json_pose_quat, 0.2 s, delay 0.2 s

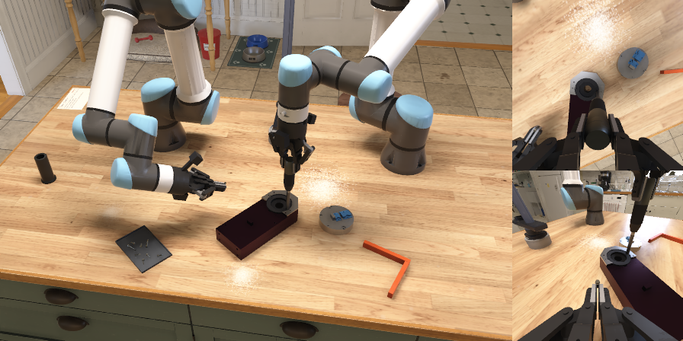R 409 -141 117, -45 78 -45, 87 50 0, 2. L 403 64 225, 0 0 -100, 50 87 -1, 30. Camera 1408 142 1025, -76 -13 -64, -16 99 -1
{"right": {"position": [0.409, -0.141, 0.117], "rotation": [0.456, -0.425, -0.736, -0.263], "gripper": 0.002}, "left": {"position": [0.403, 0.064, 0.225], "rotation": [0.001, -0.259, -0.966, 0.003], "gripper": 0.030}}

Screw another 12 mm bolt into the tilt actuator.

{"right": {"gripper": 0.000}, "left": {"position": [0.402, 0.064, 0.221], "rotation": [0.000, -0.259, -0.966, 0.002], "gripper": 0.000}}
